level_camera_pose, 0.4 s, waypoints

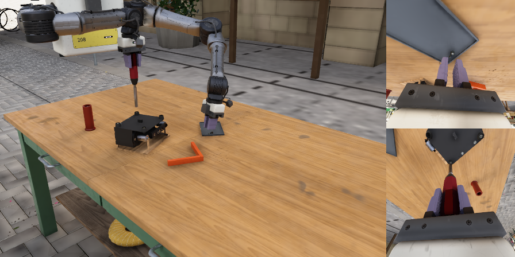R -243 291 1358, -1 100 1, -80 0 -60, 30. L 62 560 1353, -17 98 -10, 52 0 -85, 15. Base. Camera 1363, -1 39 92, 100 2 0
R439573590499600501420500440030 L515640588483598490552500415015 B500500500

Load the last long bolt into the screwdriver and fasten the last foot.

R439573589499600501420500440000 L516645588
